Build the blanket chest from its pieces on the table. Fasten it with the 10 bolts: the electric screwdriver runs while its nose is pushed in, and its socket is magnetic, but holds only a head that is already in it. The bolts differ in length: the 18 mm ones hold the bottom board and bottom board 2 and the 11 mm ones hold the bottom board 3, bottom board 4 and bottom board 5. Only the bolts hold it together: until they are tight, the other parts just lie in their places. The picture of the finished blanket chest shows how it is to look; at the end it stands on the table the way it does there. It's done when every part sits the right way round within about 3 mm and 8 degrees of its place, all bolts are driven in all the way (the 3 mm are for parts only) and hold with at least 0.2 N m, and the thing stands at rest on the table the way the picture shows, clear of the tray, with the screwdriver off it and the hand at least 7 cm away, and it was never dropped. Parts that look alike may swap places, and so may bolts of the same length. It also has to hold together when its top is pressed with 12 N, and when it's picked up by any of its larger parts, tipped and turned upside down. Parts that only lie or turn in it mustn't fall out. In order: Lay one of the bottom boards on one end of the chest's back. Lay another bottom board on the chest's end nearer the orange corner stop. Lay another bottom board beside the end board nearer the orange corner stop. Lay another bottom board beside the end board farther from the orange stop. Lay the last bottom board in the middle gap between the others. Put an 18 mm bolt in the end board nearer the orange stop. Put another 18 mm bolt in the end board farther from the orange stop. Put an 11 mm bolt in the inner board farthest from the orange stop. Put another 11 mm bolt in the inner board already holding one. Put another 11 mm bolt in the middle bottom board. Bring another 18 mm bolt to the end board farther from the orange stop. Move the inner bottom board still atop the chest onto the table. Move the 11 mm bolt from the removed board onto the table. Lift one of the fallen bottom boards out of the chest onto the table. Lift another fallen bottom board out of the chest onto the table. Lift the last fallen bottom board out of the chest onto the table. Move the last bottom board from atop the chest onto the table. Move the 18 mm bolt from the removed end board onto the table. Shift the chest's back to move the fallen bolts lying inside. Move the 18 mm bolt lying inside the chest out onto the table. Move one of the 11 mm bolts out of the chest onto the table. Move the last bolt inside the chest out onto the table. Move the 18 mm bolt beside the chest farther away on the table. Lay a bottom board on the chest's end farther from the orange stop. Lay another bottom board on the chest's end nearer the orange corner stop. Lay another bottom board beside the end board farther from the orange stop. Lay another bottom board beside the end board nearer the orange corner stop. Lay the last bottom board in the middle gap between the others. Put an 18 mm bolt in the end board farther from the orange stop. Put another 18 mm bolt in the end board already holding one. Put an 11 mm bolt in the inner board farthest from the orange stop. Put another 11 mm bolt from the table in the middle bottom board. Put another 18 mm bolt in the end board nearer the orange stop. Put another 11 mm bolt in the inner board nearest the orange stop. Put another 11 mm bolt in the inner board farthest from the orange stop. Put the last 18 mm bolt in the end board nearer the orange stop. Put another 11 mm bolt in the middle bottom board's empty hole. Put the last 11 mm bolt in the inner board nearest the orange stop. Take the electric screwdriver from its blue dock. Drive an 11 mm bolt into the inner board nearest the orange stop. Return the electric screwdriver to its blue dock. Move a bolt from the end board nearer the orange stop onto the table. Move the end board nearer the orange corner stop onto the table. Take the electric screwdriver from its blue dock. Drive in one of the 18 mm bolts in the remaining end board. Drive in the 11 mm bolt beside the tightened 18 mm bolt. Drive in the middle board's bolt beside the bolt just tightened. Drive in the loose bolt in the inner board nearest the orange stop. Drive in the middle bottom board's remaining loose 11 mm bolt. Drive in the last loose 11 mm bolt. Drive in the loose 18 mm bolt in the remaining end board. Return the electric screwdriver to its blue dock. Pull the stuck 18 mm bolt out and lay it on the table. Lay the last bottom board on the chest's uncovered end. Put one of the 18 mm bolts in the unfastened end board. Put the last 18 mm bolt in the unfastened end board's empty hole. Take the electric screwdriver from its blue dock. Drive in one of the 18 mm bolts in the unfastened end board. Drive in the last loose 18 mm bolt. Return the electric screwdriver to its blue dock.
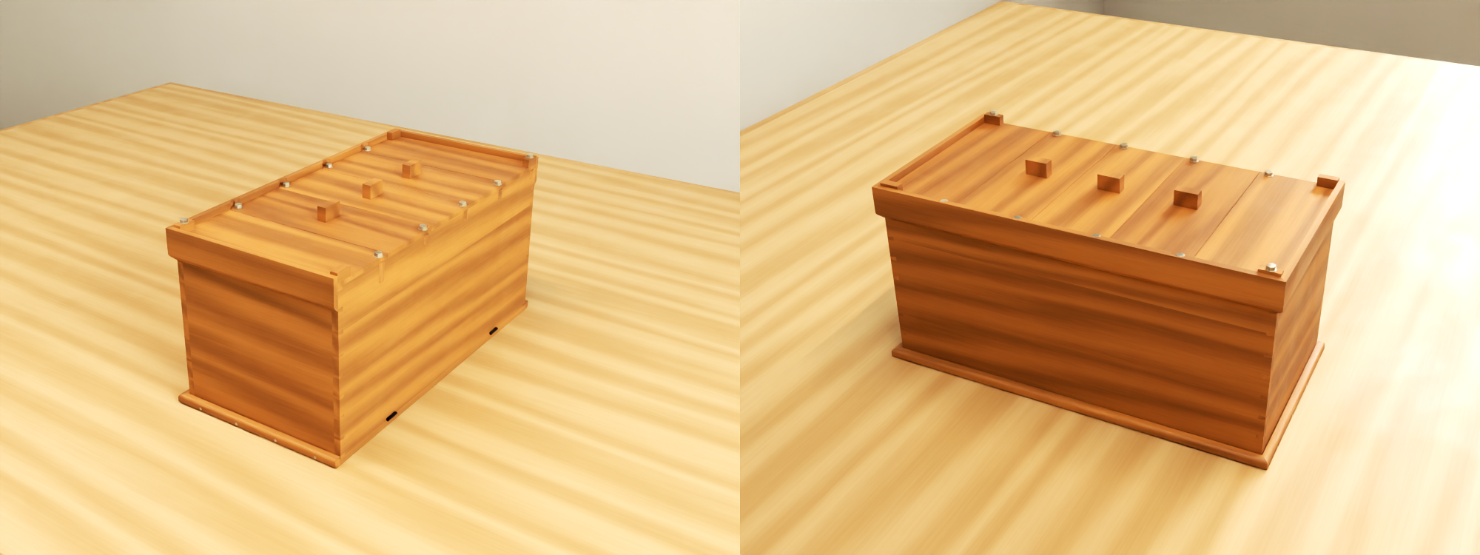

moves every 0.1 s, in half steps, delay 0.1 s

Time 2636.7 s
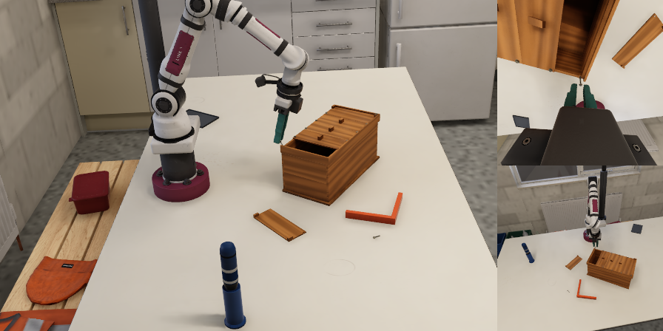C529 R505704643478597510460500408012

hold
hold
R500500500500500500488
hold
hold
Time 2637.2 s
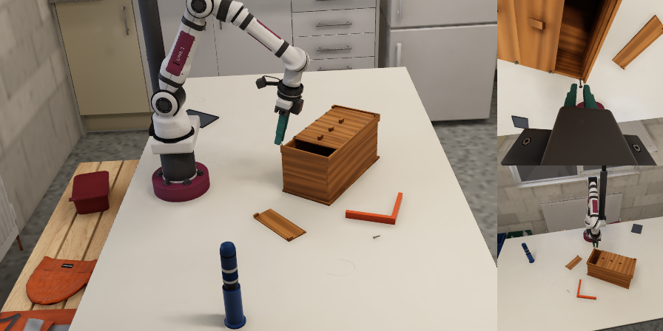C529 R506705643477597510460500408006

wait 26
R500500500
R498500500
R498502500
hold
R496504502
hold
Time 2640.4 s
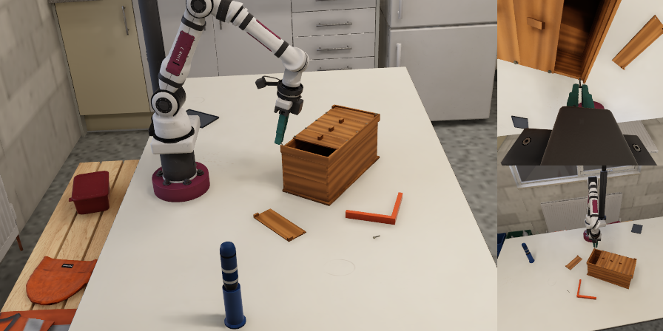C529 R506705643478597510460500408006

hold
R496506500
R494506500
hold
R494506500500500502500
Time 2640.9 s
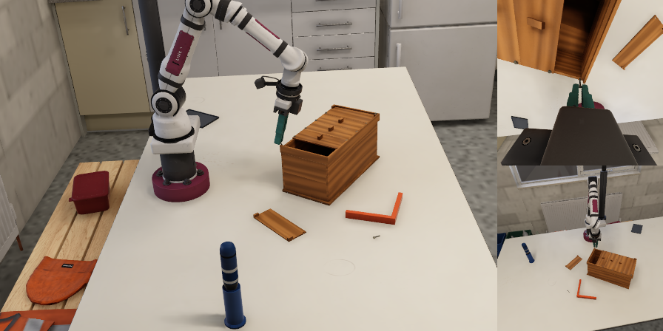C529 R505705643479597510460500408006

R494508500
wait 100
R496510500
hold
hold
R496512500
hold
hold
